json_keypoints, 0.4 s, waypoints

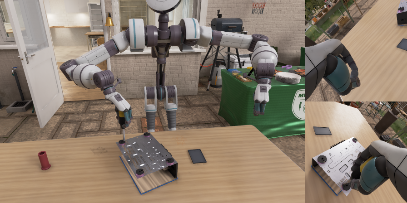R 547 -302 236, -4 -3 -100, 77 64 -5, 24, tips 21 34 153, 34 77 154, 8 80 153. L 596 422 254, 0 0 -100, -91 42 0, 0, tips 24 -51 133, 28 -65 135, 9 -54 87. Base. Camera 1485 -258 782, -90 11 -42, 13 99 -1
{"right": {"points": [551.6, -298.5, 355.6, 530.0, -315.8, 236.8, 563.4, -287.7, 234.7], "thumb": [20.7, 34.4, 152.5], "index": [33.7, 76.6, 154.2], "middle": [8.0, 80.2, 153.5]}, "left": {"points": [595.9, 422.2, 373.8, 587.4, 426.5, 253.7, 605.5, 418.1, 253.8], "thumb": [24.0, -50.7, 133.2], "index": [27.8, -64.9, 135.0], "middle": [8.9, -54.4, 86.6]}, "base": [0.0, 0.0, 0.000]}

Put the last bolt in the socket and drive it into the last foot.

{"right": {"points": [554.5, -302.8, 356.4, 538.8, -315.3, 237.2, 560.6, -297.0, 235.8], "thumb": [22.8, 66.4, 141.5], "index": [31.9, 65.6, 150.9], "middle": [7.8, 63.1, 145.5]}, "left": {"points": [595.6, 422.4, 373.8, 587.1, 426.7, 253.7, 605.3, 418.3, 253.8], "thumb": [24.3, -52.1, 132.4], "index": [27.7, -64.1, 134.1], "middle": [8.9, -54.4, 86.8]}, "base": [0.0, 0.2, 0.000]}
